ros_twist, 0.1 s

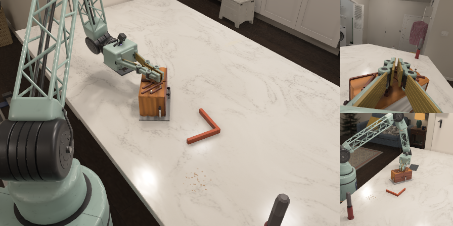R 587 -112 137, -45 -89 -6, -89 45 3, 6. Base. Camera -384 -426 822, 73 20 -65, 26 -97 0

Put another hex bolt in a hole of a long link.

twist: {linear: {x: 0.000, y: 0.000, z: -0.008}, angular: {x: 0.00, y: 0.00, z: 0.00}}
gripper: {position: 0.005}
cmd_vel: {linear: {x: 0.000, y: 0.000}, angular: {z: 0.00}}
